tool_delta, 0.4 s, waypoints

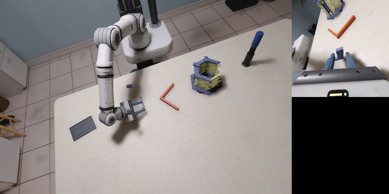R -182 893 477, 64 57 51, 23 50 -84, 35. Base. Camera 937, -15 85 51, 98 17 0

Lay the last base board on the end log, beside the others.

R508500503500453499500 B500500500
